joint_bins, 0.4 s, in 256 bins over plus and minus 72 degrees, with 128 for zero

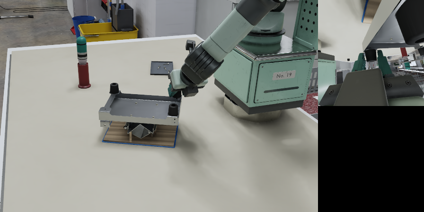R joints -75 62 -43 125 3 36 -54, 290 35 118, 1 -73 -68, 100 0 0, 32. Camera 674 1009 591, -28 -85 -45, -95 31 2

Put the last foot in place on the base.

127 126 127 127 128 130 128 115
